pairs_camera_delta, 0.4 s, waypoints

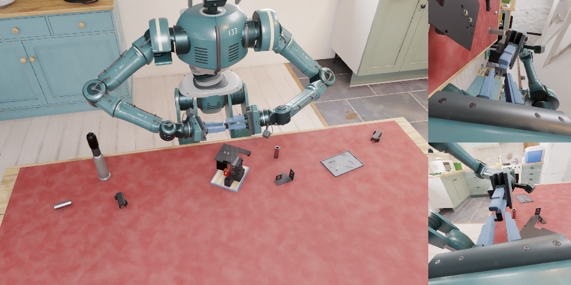R 27 -62 1336, 95 -9 29, 29 54 -79, 22. L 60 -73 1347, -98 16 7, -17 -79 -59, 22. Base. Camera 1029, -1 -74 -68

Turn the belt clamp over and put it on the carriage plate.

R: position x=-9 y=+1 z=-3 rotation rx=+0.0 ry=+0.0 rz=-0.1 | L: position x=+0 y=+0 z=+0 grip=-22 | base forward=+0 left=+0 turn_left=+0.0
